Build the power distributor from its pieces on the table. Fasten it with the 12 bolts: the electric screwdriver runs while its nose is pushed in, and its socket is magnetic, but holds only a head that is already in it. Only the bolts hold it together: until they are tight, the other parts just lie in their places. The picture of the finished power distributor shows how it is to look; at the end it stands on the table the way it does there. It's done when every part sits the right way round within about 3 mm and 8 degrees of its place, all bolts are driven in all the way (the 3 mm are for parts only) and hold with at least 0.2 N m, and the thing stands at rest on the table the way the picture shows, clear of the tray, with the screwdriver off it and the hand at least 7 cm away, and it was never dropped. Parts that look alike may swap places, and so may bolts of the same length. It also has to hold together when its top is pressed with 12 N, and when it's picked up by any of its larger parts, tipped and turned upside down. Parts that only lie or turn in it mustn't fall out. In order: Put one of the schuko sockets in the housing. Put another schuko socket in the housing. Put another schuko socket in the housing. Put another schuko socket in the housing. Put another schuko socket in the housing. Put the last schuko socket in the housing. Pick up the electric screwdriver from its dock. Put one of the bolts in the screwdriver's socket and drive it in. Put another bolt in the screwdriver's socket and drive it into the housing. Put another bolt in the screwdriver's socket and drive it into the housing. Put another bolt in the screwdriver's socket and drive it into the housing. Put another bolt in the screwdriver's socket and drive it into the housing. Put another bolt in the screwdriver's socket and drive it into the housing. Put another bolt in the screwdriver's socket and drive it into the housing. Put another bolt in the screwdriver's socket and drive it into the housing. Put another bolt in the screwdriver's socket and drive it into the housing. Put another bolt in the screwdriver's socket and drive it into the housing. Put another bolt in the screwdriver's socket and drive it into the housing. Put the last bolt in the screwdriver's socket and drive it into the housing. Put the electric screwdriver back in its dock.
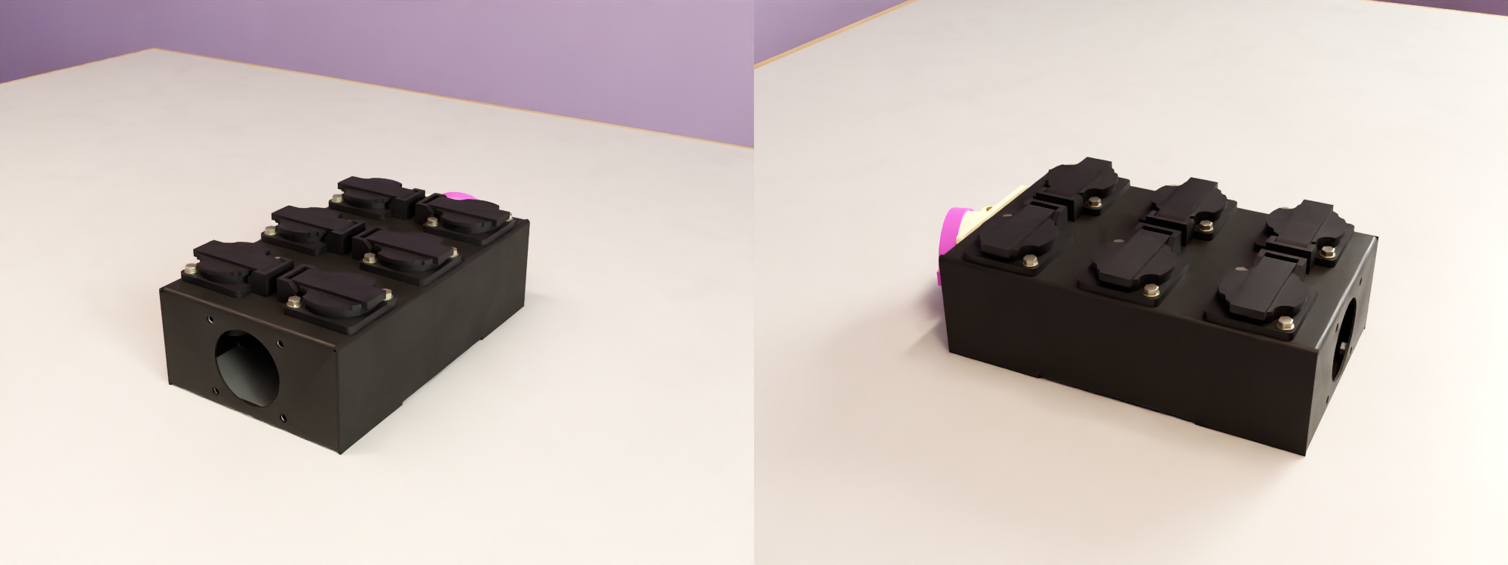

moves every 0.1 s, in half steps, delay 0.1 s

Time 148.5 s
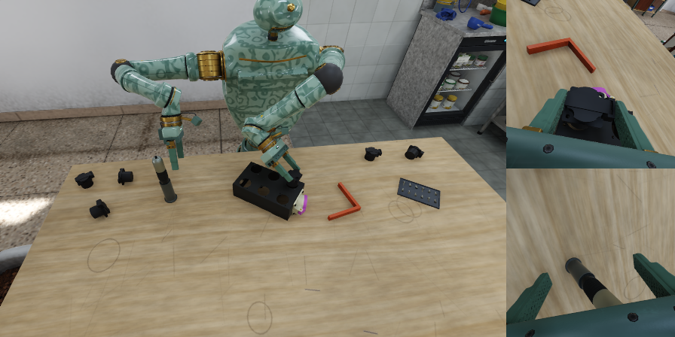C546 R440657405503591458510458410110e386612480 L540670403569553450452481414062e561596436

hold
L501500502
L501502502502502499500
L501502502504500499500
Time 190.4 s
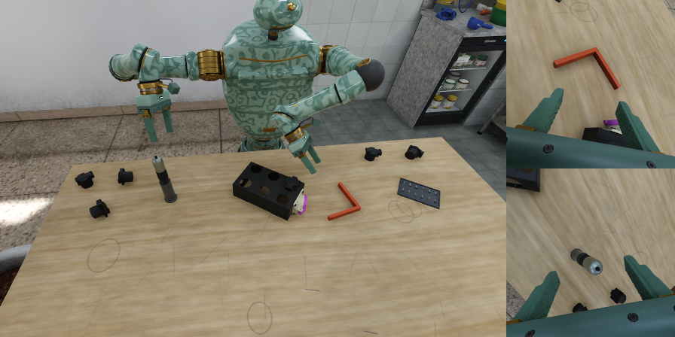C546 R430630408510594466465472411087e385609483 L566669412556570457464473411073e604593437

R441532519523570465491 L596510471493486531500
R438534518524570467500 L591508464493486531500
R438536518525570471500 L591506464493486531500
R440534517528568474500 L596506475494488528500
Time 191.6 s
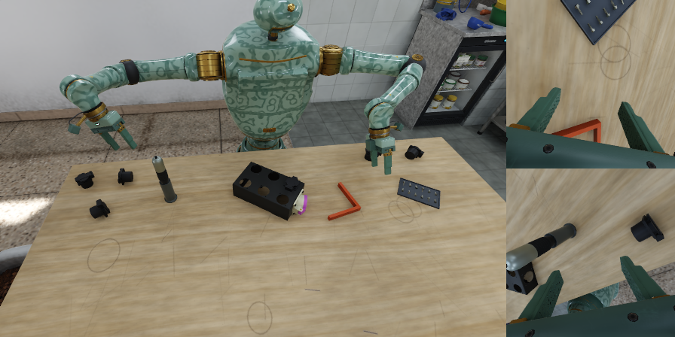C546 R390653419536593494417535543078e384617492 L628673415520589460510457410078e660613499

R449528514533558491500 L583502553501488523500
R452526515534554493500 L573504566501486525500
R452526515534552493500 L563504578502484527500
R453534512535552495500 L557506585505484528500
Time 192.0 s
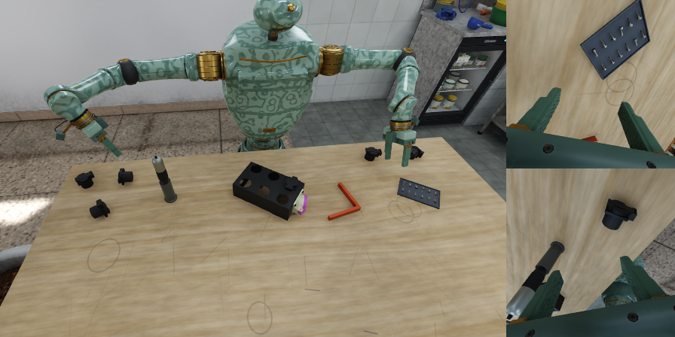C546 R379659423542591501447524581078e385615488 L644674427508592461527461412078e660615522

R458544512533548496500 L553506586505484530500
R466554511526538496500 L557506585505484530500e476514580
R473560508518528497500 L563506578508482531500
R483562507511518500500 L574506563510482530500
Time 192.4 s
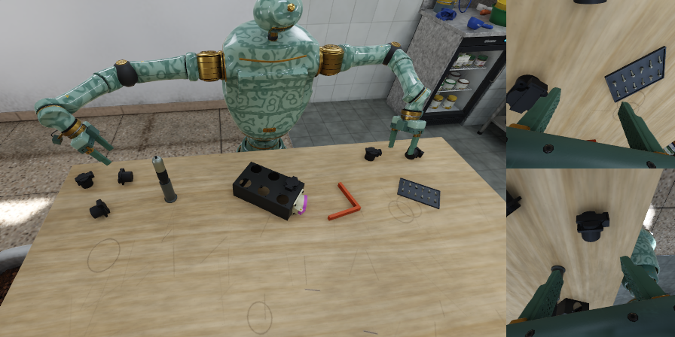C546 R371670426547588506479504598078e386613481 L659675447490593465547473416078e655618540

R491564504506510500500 L584506551511484528500e498504505
R496564500504506500500e506504476 L590504542511484528500
R496560500 L589506536511484528500
R498548501 L581510530510486524500
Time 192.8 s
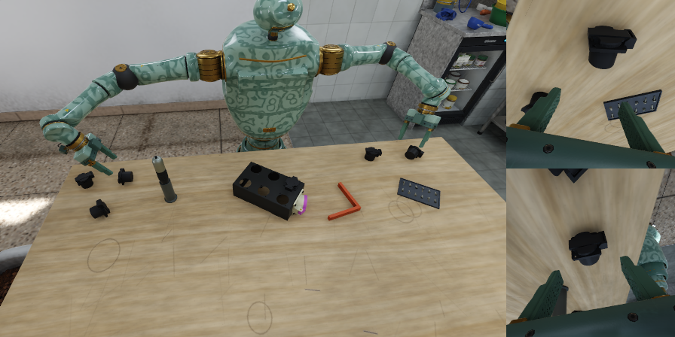C546 R369682426548588508484500599078e387614475 L675676456476592469560489420078e656617538

R499538503 L566520526509488518500
R498520501 L543530517507492512500
L524540512505496507500e507508474
L511540506
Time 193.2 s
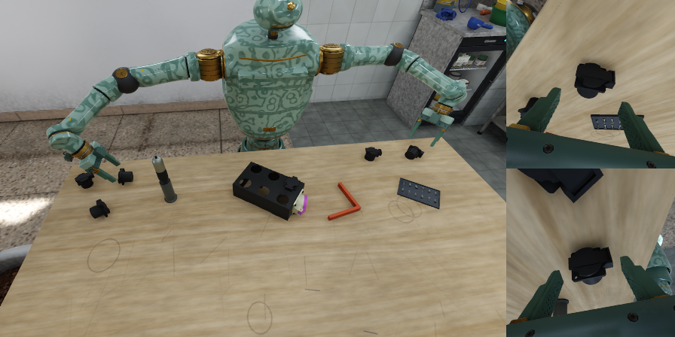C546 R369689426547588507484500599078e388616473 L687681461466590472566502425078e658617530

L503534501
L500518500
hold
R500500500
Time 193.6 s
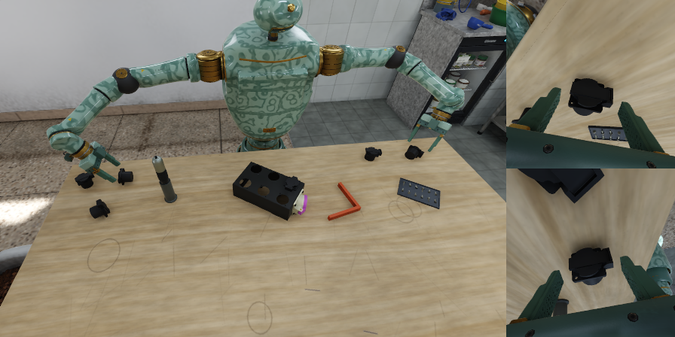C546 R369689426547588507484501599078e388616474 L688687461466590472566502425078e659618528

hold
hold
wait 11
L499504498
L495512493
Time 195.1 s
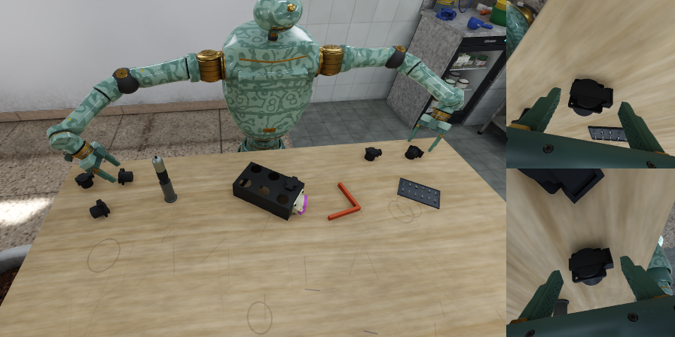C546 R369689426547588507484501599078e388616474 L688687461466590472566502425078e659617528

L494520491
L493526492
L493524494
L497516497
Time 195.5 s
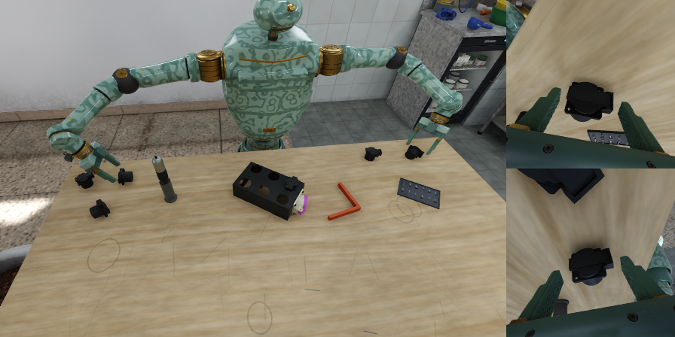C546 R369689426547588507484500599078e388616474 L687692460466590473566502425078e659618526

L497508499
L498504501
hold
hold
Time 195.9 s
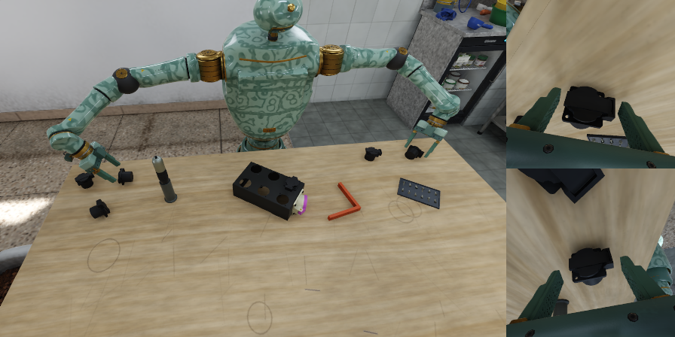C546 R369689426547588507484501599078e388616474 L686694459466590472566502425078e659618525

L500500500500500500460
L500500500500500500460
L500498500500500500460
L500498500500500500490
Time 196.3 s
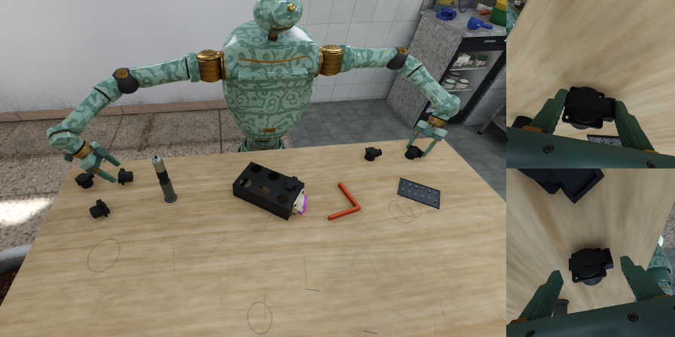C546 R369689426547588507484500599078e388616474 L686694459466590472566502425062e659618525

L501498502500500500490
L501500502500500500490
hold
hold
hold
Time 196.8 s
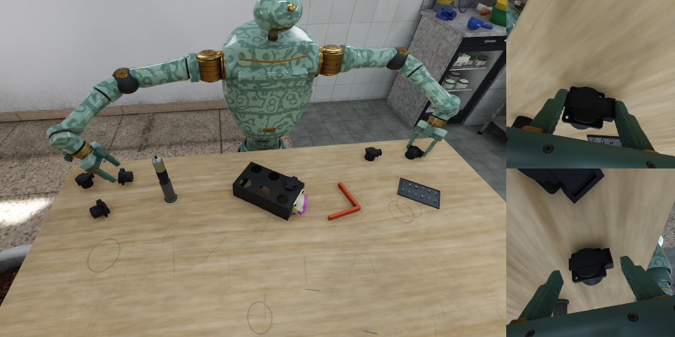C546 R369689426547588507484501599078e388616474 L686694459466590473566502425062e659618525

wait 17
L500496500
L500480500
L498460501
L490438497501498502500
L477428492506496504500
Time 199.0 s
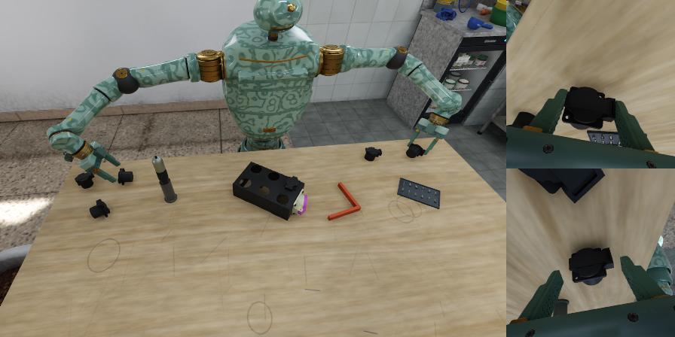C546 R369689426547588507484501599078e388616474 L686688459466590473566502425062e659617528

L448444484514490507500
L421466475520482512500
L406480468522478513500
L401486466523478515500e503498486
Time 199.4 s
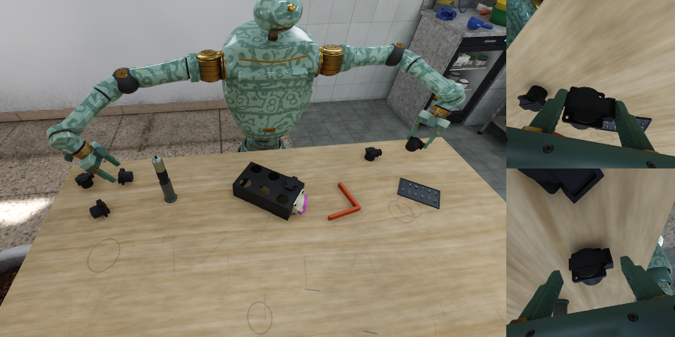C546 R369689426547588507484501599078e388616474 L672678454463591479574515435062e658615530

Re501496497 L399488467524478516500
L399488469526478516500e508498471
L399488469526478516500
L399490467526478516500
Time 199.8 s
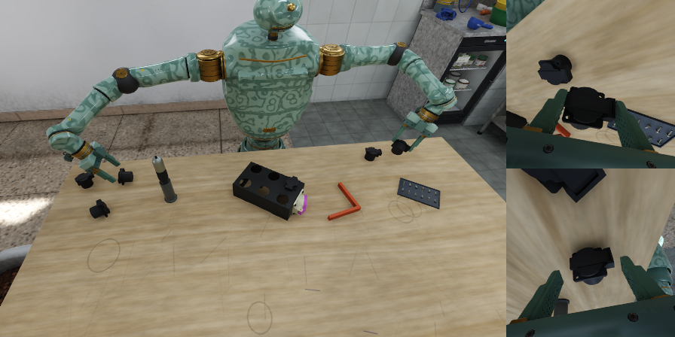C546 R369689426547588507484501599078e388616474 L653676448458590488581531450062e660614525

L399488462523478515500
L400488464523478515500
L399488467523478515500
L399486467525478514500
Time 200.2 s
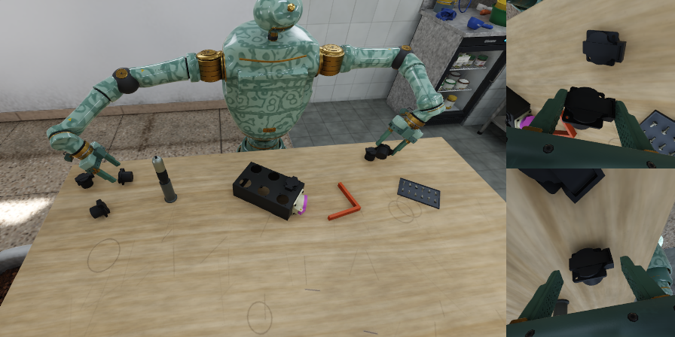C546 R369689426547588507484501599078e388616474 L629673439449586497583549473062e661614514

L399486467525478514500e500494435
L401486466523478515500
L402486465523478515500
L401486466524478512500e490496425
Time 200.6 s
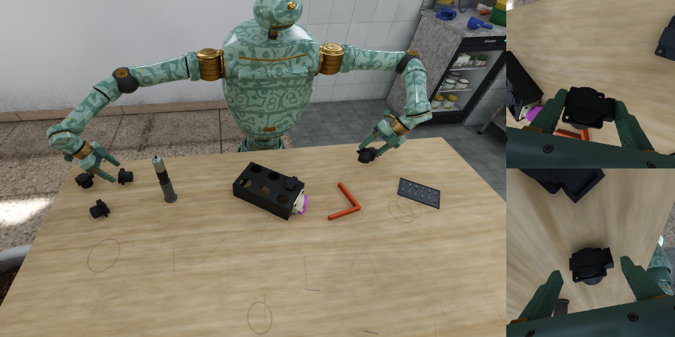C546 R369689426547588507484500599078e388615473 L608671432441580503580559497062e660613500

L400486464527480509500
L402486465528482506500
L404488469530482505500
L404488469529482503500
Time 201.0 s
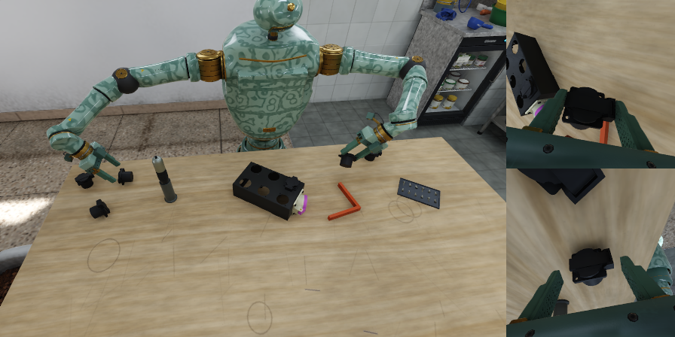C546 R369689426547588507484501599078e388616473 L590669425437577510577561518062e656612481

L406488468529482503500
L405488467529482503500
L403488467531482503500
L401488468531482503500
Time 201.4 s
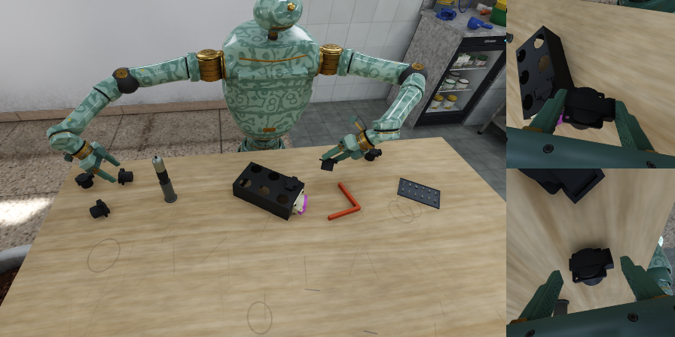C546 R369689426547588507484500599078e388616473 L570667418433572519572556541062e646611463

L401488468531484503500e438516430
L403486467529484503500e435536438
L404486465529482503500e432546443
L404486465529482502500e427548447
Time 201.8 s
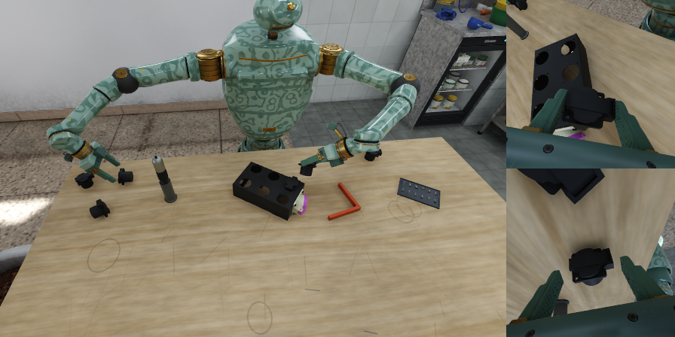C546 R369689426547588507484501599078e388615473 L549664411430566527565545561062e631616449

L402486464531482503500e421550452
L404486465529482503500e415548458
L409488465529482502500e413548465
L416492467527484502500e412548474
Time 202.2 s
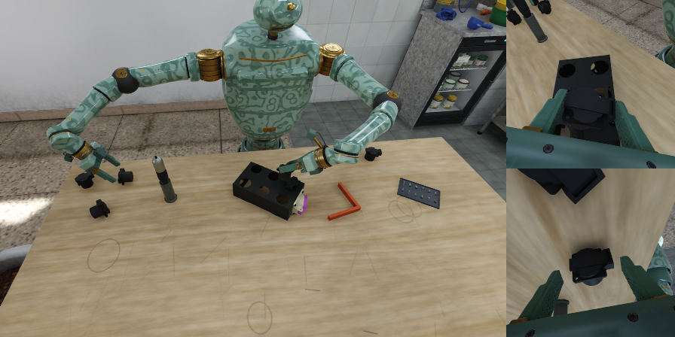C546 R369689426547588507484501599078e388615473 L528661404425558532556530577062e613626439

L434508474520486503500e427544484
L457520483512490502500e448538495
L477530490507494502500
L489536494e474538506
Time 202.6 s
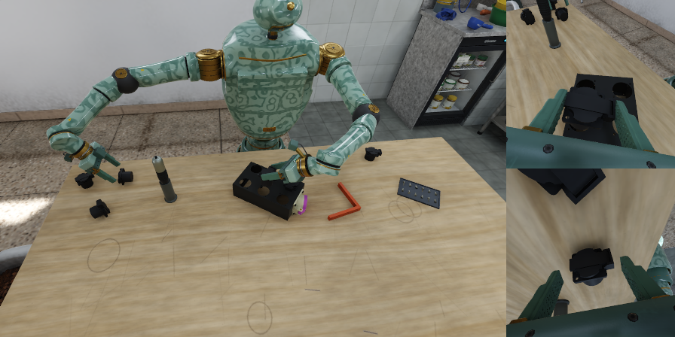C546 R369689426547588507484501599078e388615473 L515663399422552534550519585062e601634437

L495536498
L500530500e490528508
L501516502
L500506500
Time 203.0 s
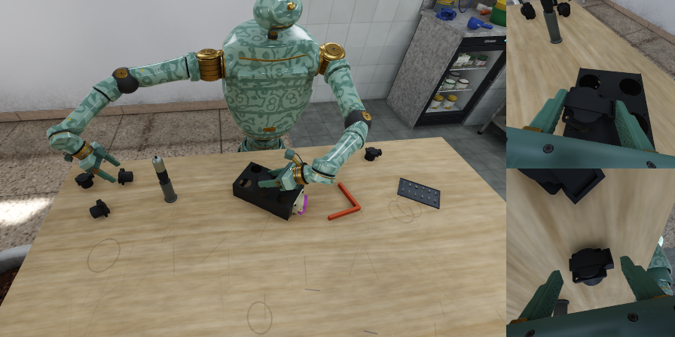C546 R369689426547588507484500599078e388615473 L514670399421552534549519585062e598640439

hold
hold
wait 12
L501500502
L500504504
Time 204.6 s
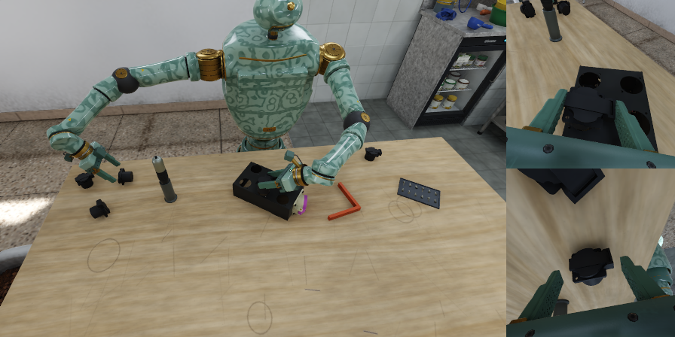C546 R369689426547588507484500599078e388615473 L514671399421552534549519585062e598640439

L500508504497498499500
L499508503
L501506502500500500500
L500504500
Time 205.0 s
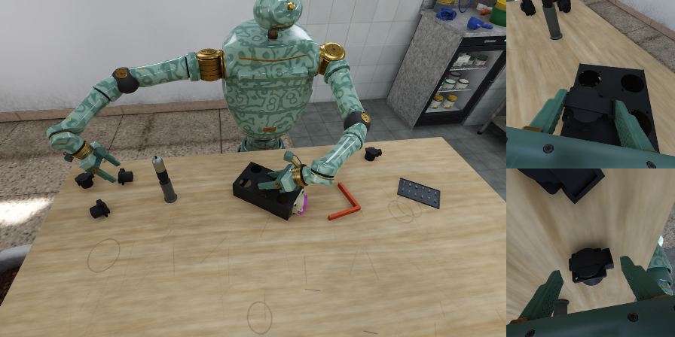C546 R369689426547588507484500599078e388615473 L514673399421552533548519585062e598641439

L500504500
L501504502
L501506502
L500506500
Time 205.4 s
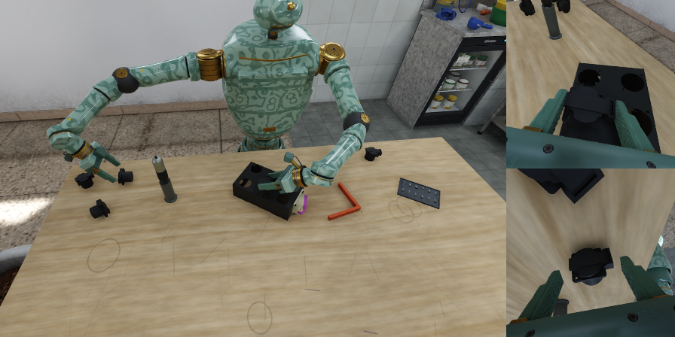C546 R369689426547588507484501599078e388615473 L514674399421552533549519585062e598642439

hold
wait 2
L501506502
hold
L501504502503500497500
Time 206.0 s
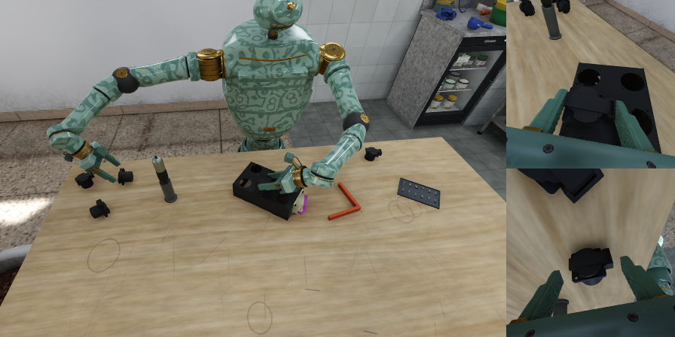C546 R369689426547588507484501599078e388615473 L514674399421551533548520585062e598642440

L498504501506500493500
L498504501508500493500
L498506501508500493500
L500506500510500492500
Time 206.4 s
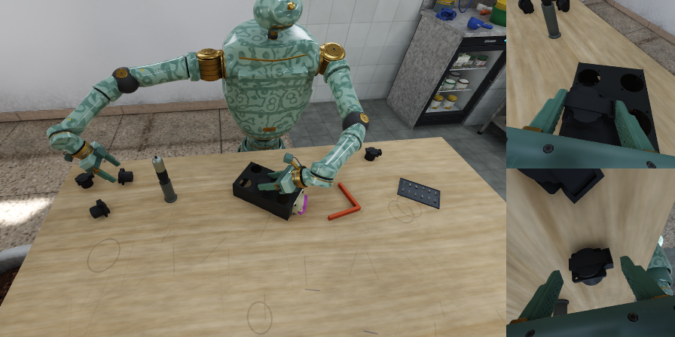C546 R369689426547588507484501599078e388615473 L514674399422552535549515586062e596641438

L500500500512500493500
L497500499512500493500
L497500499512500493500
L497502497510500494500
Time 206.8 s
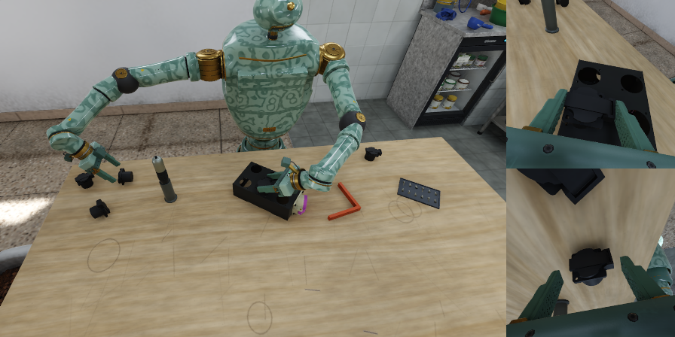C546 R369689426547588507484500599078e388615473 L514674398425553539549505587062e591638437

L499502498507500495500
hold
hold
hold
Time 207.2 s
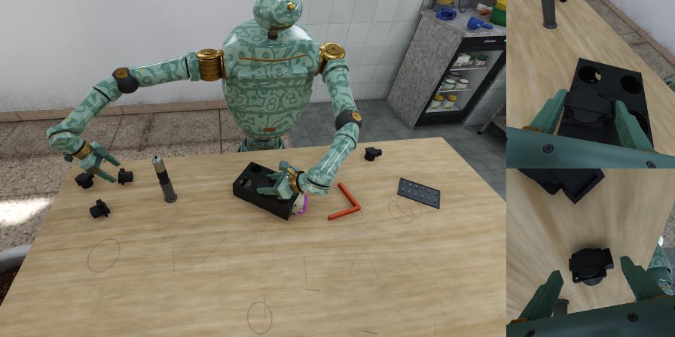C546 R369689426547588507484501599078e388615473 L514675398427554542549500587062e589638436

hold
Le493514505
L500500500
L500504500
L501508502
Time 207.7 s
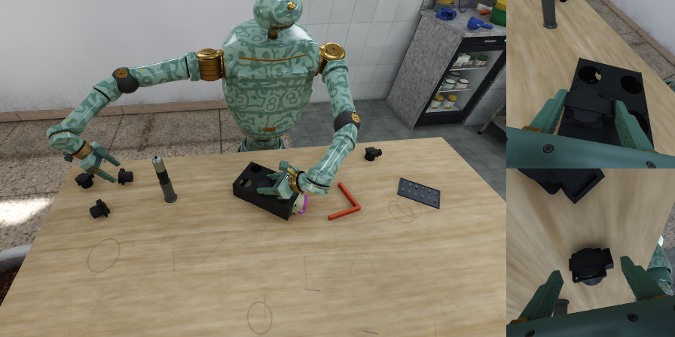C546 R369689426547588507484501599078e388615473 L513675398427554542549500587062e588639437

L501510502
L500510500
L500510500
L501510502
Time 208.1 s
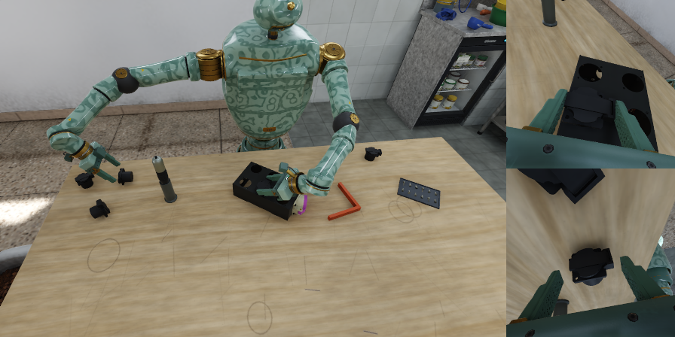C546 R369689426547588507484500599078e388615473 L514677398427554542549500587062e587640437

L501510502
L500510500
L500510500
L500510500
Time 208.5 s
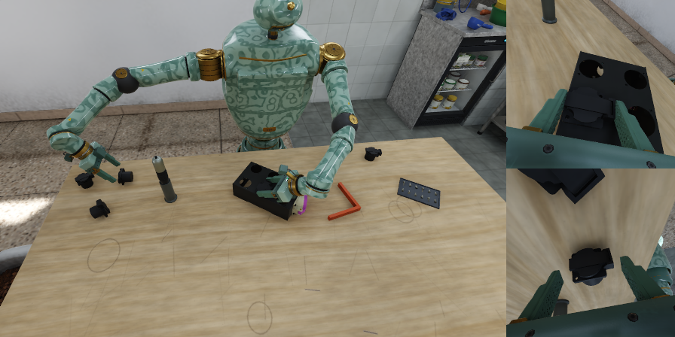C546 R369689426547588507484500599078e388615473 L514680398427554542549500587062e586641438

L499508503
L501512502
hold
hold
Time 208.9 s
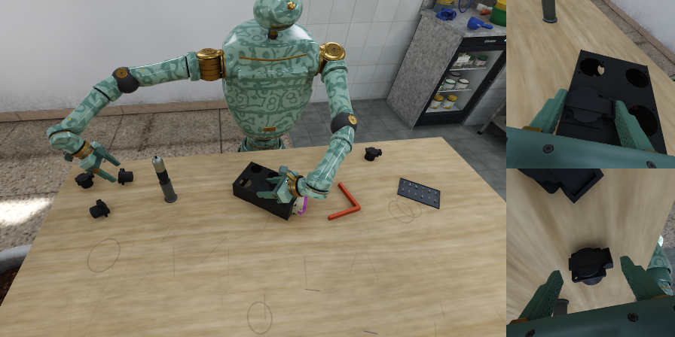C546 R369689426547588507484501599078e388615473 L514680398426553541549501587062e586641438

hold
L500510500
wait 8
Le488522509
L501510502501500497514
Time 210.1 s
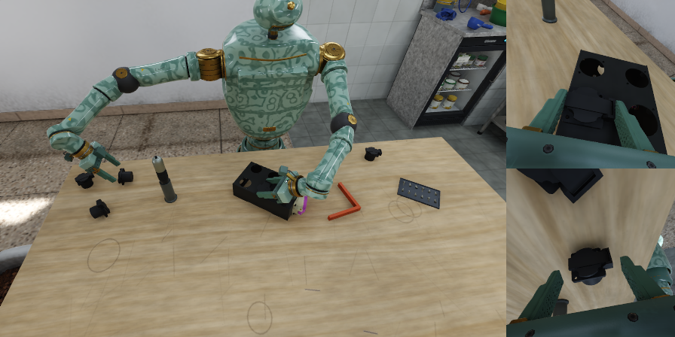C546 R369689426547588507484501599078e388615473 L514680398426553542550501587062e585643438

L499508503501500497509
L499506503
hold
hold
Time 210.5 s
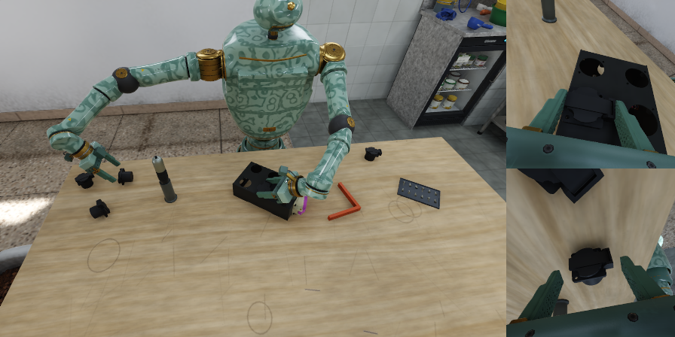C546 R369689426547588507484501599078e388615473 L513680398426553542549500587071e585644439

L501504502
hold
hold
hold
hold
hold
L500502500498500501500
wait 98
L504490499
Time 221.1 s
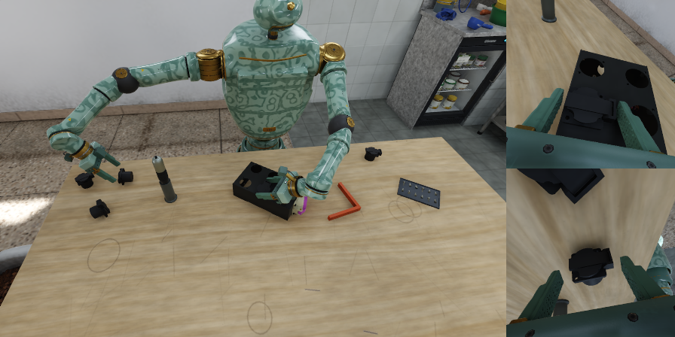C546 R369689426547588507484501599078e388615473 L513680398427553542550500587071e585644438

R499498503 L507470497
L520446496497500499500
L535430501496500495500
L560442511493500488500
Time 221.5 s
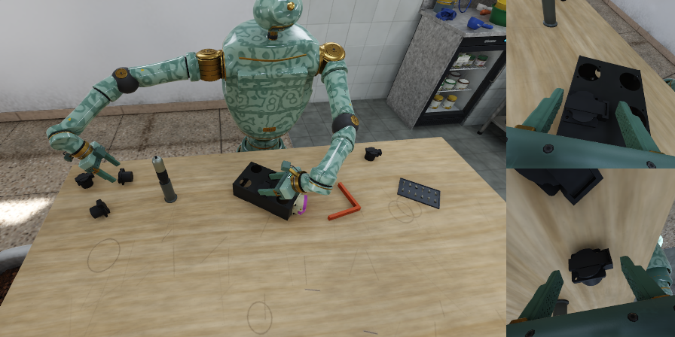C546 R369689426547588507484501599078e388615473 L517671397427555541549500587071e591640437

L588468521490500480500
L604486530487500479500
L610492534487502477500
L608494535486502475500
